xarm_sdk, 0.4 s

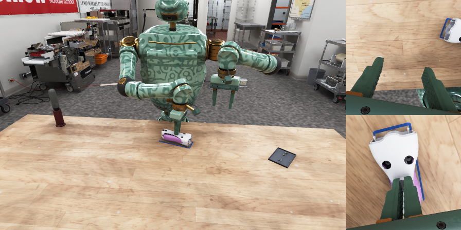R 482 55 818, -2 -6 -100, 96 -28 0, 4. L 478 245 964, 0 0 -100, -28 -96 0, 57. Base. Camera 1311 99 1326, -89 -7 -45, -8 100 1
right.set_servo_cartesian([481.9, 55.3, 818.0, -179.8, 3.9, 73.7])
right.set_gripper_position(35)
left.set_servo_cartesian([477.9, 245.1, 963.9, -180.0, -0.1, -16.6])
left.set_gripper_position(444)
base.move(0.0, 0.0, 0.0)

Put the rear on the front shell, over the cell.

right.set_servo_cartesian([479.8, 54.4, 818.1, -179.8, 4.2, 73.7])
right.set_gripper_position(0)
left.set_servo_cartesian([477.8, 244.9, 964.1, -180.1, -0.1, -16.5])
